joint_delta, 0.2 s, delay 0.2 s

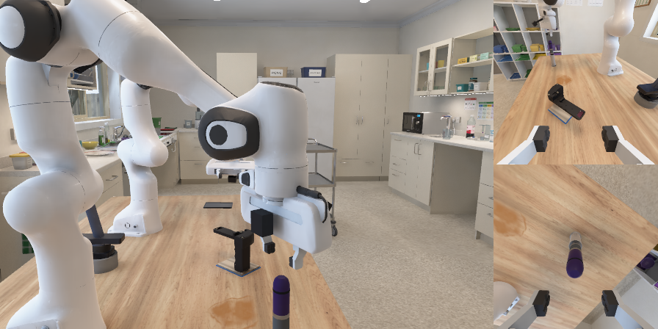R joints -5 -7 -17 135 -1 50 -52, 512 -544 274, 2 1 -100, 51 -86 0, 60. L joints -51 -6 45 149 71 89 33, 422 205 262, -16 -95 -26, -99 17 0, 60. Camera 425 -1118 524, 5 99 -16, 100 -5 0

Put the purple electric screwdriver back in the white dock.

done
